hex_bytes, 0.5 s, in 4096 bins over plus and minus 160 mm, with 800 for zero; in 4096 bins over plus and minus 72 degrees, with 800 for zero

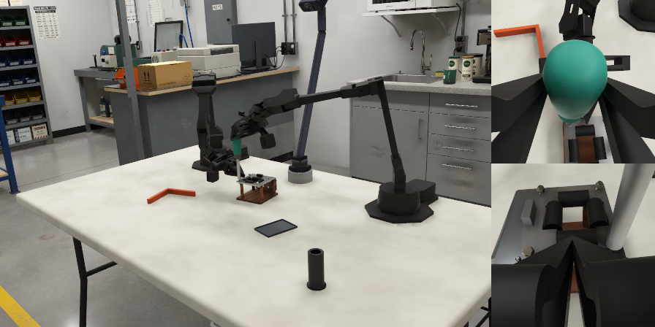R -47 549 1718, 71 47 -53, -60 0 -80, 0. L -58 396 1686, -57 62 54, 68 0 73, 34. Camera 632, -2 28 96, 100 6 0

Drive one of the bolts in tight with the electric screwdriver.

800800800800800800FFF88A8107F5806806801A2F
